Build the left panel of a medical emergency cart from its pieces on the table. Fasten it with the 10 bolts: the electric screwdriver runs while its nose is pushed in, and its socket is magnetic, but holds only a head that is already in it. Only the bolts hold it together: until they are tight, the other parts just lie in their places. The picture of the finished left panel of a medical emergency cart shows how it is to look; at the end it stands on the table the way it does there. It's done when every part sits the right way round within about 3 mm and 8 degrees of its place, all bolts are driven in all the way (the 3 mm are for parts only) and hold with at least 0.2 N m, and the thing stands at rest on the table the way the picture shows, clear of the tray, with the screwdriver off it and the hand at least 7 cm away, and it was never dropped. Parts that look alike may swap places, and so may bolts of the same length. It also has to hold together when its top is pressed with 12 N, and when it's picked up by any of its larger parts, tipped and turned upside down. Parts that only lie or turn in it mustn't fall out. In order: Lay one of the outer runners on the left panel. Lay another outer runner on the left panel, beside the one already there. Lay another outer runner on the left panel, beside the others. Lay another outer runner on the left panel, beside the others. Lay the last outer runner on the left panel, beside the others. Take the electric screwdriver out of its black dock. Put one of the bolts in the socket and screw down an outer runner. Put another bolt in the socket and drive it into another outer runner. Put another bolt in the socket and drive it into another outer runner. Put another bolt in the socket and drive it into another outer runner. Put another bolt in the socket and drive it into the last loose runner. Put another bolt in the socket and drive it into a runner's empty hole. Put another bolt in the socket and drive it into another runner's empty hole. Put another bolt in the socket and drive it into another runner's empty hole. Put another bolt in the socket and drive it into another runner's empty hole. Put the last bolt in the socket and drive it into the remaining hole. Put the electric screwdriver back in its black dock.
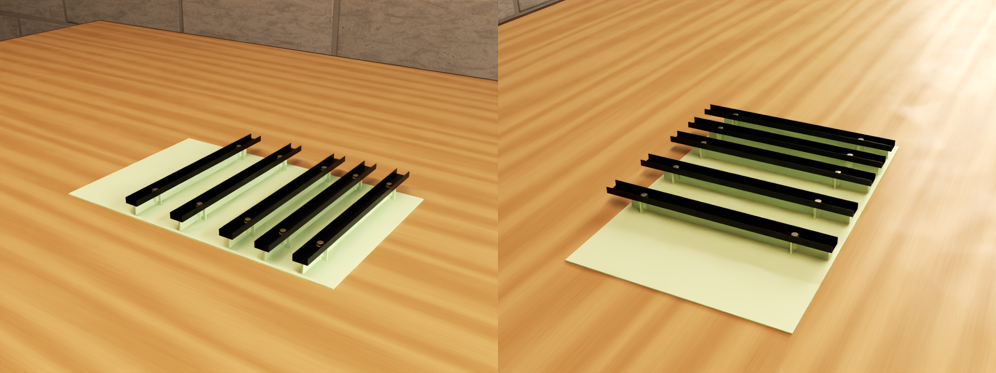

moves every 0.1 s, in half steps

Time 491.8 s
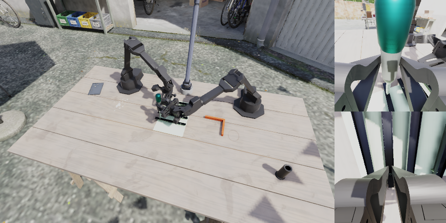C547 R496729481505600499469501405006 L477697448421527555558500582029

L498472494
L498474494
hold
L498476494
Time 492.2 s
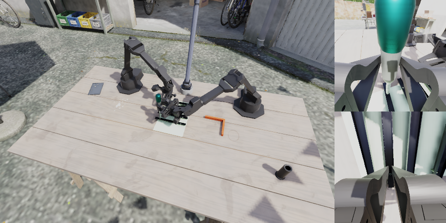C547 R496729481505600499469501405006 L477697448421527555558500582029

L496476495
L495478493
hold
hold
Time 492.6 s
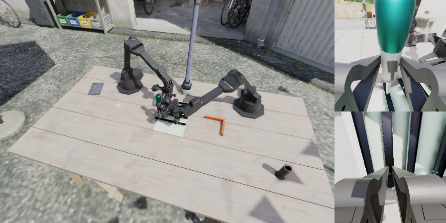C547 R496729481505600499469501405006 L476698447421526555557500582029

L498476494498500507500
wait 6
L496460495499498509500
L496436495498498511500
L496424495496498514500
L495418493
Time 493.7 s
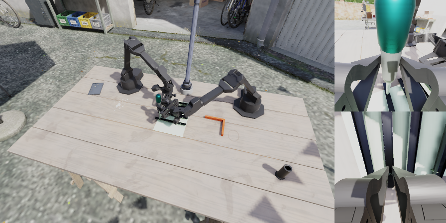C547 R496729481505600499469501405006 L476698447421526555557500582029

L495426493498498511500
L495438493499500509500
L497448492499500509500
L500456494499500509500
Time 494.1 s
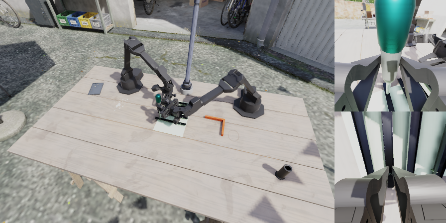C547 R496729481505600499469501405006 L476697447421527556558500582029

L500462494
L498464494
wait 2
L499466496
L497468497
L497470497500498506500
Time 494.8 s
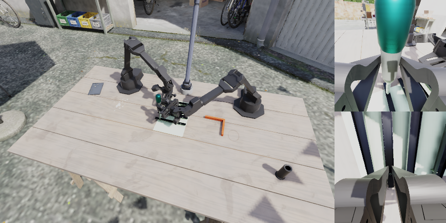C547 R496729481505600499469501405006 L477697447421526556558501582029

L497472497
L497474497
L497476497
L497478497
hold
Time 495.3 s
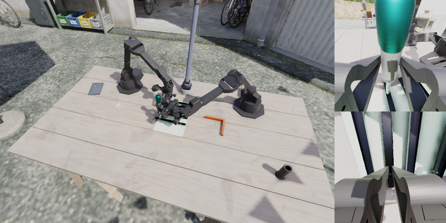C547 R496729481505600499469501405006 L476698447421527555558500582029

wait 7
L496464499
L492456503499500509500
L493456505
L492460507
L495464510500502506500
L496470514
L500472511
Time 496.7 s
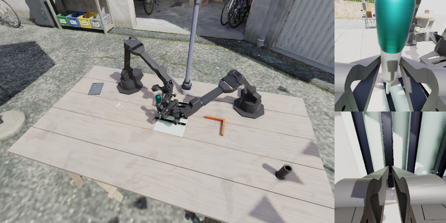C547 R496729481505600499469501405006 L476698447421527556558500582029

L499474504499500504500
L500474500
L499476498
L501482496
L501490496499500503500
L502498493498498501500
L502506493
L502512493497498499500
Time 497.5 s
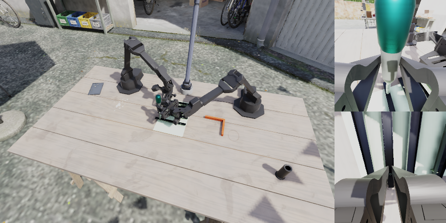C547 R496729481505600499469501405006 L476699447421527555558500582029

L502516493497500497500
L502516493
hold
hold
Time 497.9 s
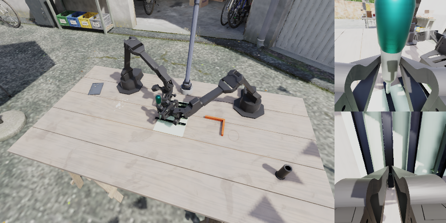C547 R496729481505600499469501405006 L476699447421527555557500582029

hold
hold
hold
hold
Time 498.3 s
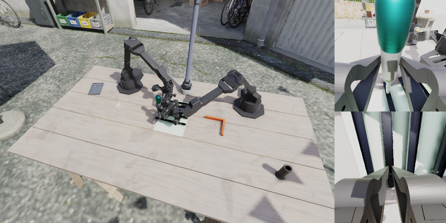C547 R496729481505600499469501405006 L476699447421527555558500582029

hold
R501500504501500502500
hold
hold
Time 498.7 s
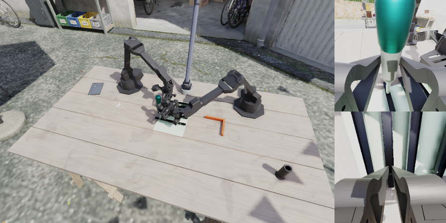C547 R496729481505600499469500405006 L476699447421527555558500582029

hold
hold
hold
hold
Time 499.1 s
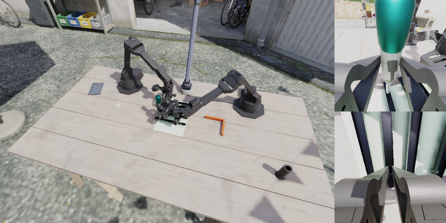C547 R496729481505600499469500405006 L476699447421527555558500582029

hold
hold
hold
L502510493
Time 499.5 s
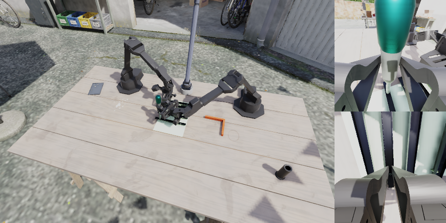C547 R496729481505600499469500405006 L476699447421527556558500582029

L501494496496498501500
L497474497495498504500
L497464497496498506500
L497458499496500508500
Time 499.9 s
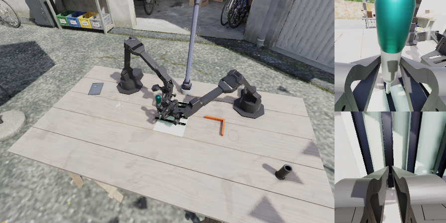C547 R496729481505600499469500405006 L476699447421527555557500582029

L497452499
L497446499497500510500
L496438499
L496436499498500511500
L497442499
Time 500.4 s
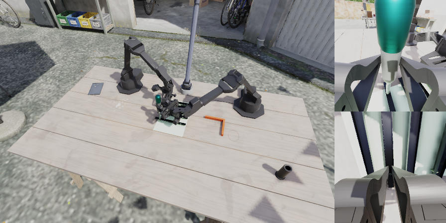C547 R496729481505600499469500405006 L476699447421527555557500582029

L497450499497500510500
L498454501
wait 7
L498444501
L498436501498500511500
L499436503
L501442504498502511500
L501456504499502509500
L501472502499502504500
L500478500
hold
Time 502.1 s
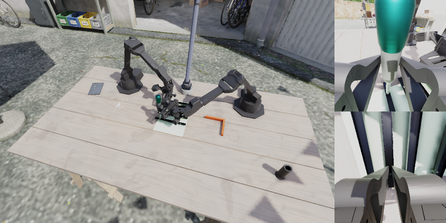C547 R496729481505600499469500405006 L476699447421527556558500582029

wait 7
L499484498499500503500
L499490496500498500500
L501496496
L501504497497500499500
L501510497
L503518497497500497500
L503518497
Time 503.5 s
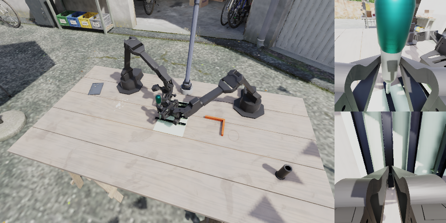C547 R496729481505600499469500405006 L476699447421527556558500582029

hold
L504516499
L504516499
hold
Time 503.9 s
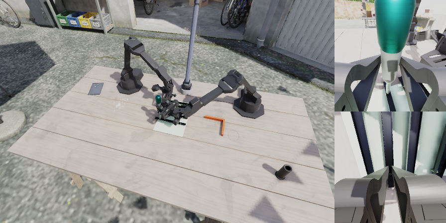C547 R496729481505600499469500405006 L476700447421527555558500582029

hold
hold
L503516497
hold
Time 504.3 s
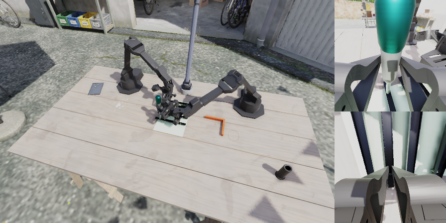C547 R496729481505600499469500405006 L476700447421527555558500582029

hold
hold
hold
hold
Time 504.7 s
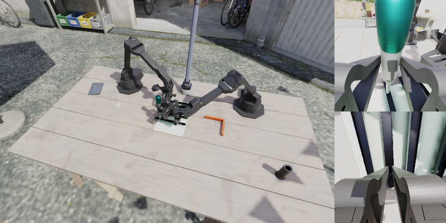C547 R496729481505600499469500405006 L476700447421527555558500582029

hold
hold
hold
hold
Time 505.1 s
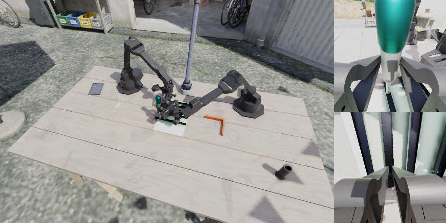C547 R496729481505600499469500405006 L476700447421527555558500582029

hold
L503512497
L501508496497500499500
L499504496496500501500
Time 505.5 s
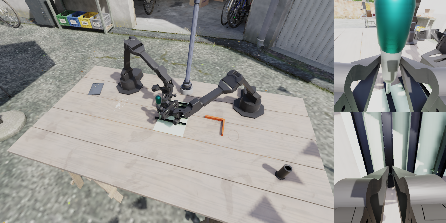C547 R496729481505600499469500405006 L476700447421527555558500582029

L498504494
L497504492
hold
hold
